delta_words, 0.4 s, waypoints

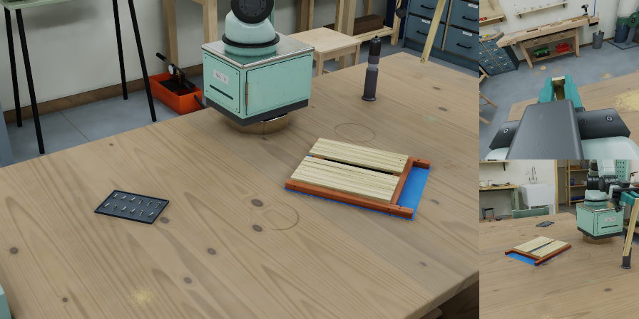R 616 415 1747, 87 18 46, 47 0 -88, 21. Camera 778, 0 50 87, 100 0 0

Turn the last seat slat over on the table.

R right 54 down 30 near 136 tipaway 4 cw 16 tipright 11 close 2
